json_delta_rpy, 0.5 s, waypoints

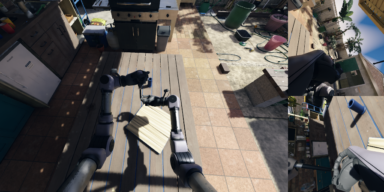R 551 26 977, -25 96 16, 67 29 -69, 0, tips 16 41 108, 21 52 109, 5 44 66, -12 42 59, -28 39 53. L 586 -29 1166, -47 -84 28, -82 53 22, 0, tips 35 -63 103, 21 -37 69, 5 -36 69, -11 -32 63, -26 -32 57. Base. Head 0 60. Camera 227 0 1595, 50 0 -87, 0 -100 0

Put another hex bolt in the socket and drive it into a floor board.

{"right": {"position": {"x": 1.6, "y": -0.3, "z": 3.8}, "thumb": {"thumb_x": 1.0, "thumb_y": 2.1, "thumb_z": -0.8}, "index": {"index_x": 0.0, "index_y": -4.0, "index_z": -2.9}, "middle": {"middle_x": 0.0, "middle_y": 0.0, "middle_z": 0.1}, "ring": {"ring_x": 0.0, "ring_y": 0.0, "ring_z": 0.1}, "little": {"little_x": 0.0, "little_y": 0.0, "little_z": 0.1}}, "left": {"position": {"x": 0.1, "y": -0.1, "z": 0.4}, "rotation": {"roll": 0.2, "pitch": -0.1, "yaw": 0.0}, "thumb": {"thumb_x": -0.7, "thumb_y": -2.0, "thumb_z": -1.4}, "index": {"index_x": -2.0, "index_y": -8.0, "index_z": -13.0}, "middle": {"middle_x": 3.0, "middle_y": -7.6, "middle_z": -10.6}, "ring": {"ring_x": 1.0, "ring_y": -11.9, "ring_z": -8.0}, "little": {"little_x": 1.0, "little_y": -9.0, "little_z": -8.0}}}
